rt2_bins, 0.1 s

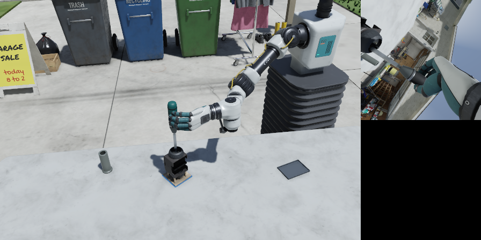R 366 -828 1065, -59 -81 -2, 81 -59 -4, 30, tips 15 23 124, 21 68 125, 5 68 125, -12 67 121, -28 65 110. Base. Camera 1325 -998 1750, -80 16 -58, 24 97 -6

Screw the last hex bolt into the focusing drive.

0 128 128 128 128 128 128 216 128 128 128 128 128 128 128 128 128 128 128 128 128 128 128 128 128 128
